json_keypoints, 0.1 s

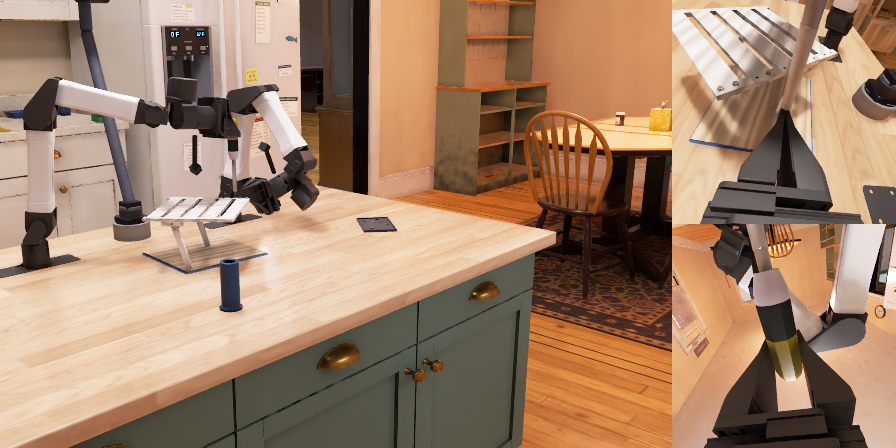R 253 167 293, -12 99 -9, -99 -12 -1, 27. L 255 175 135, -2 -95 -31, -100 4 -3, 1. Camera 1772 -1031 548, -67 70 -25, 72 69 0
{"right": {"points": [266.7, 48.6, 303.3, 276.4, 170.1, 292.9, 229.3, 164.5, 292.5]}, "left": {"points": [258.1, 289.4, 171.2, 244.5, 175.6, 134.2, 265.9, 174.8, 134.9]}}

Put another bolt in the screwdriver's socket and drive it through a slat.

{"right": {"points": [266.9, 48.9, 303.3, 271.5, 169.8, 292.8, 234.3, 165.4, 292.5]}, "left": {"points": [258.5, 289.5, 170.8, 237.1, 175.9, 133.8, 273.5, 174.5, 135.0]}}
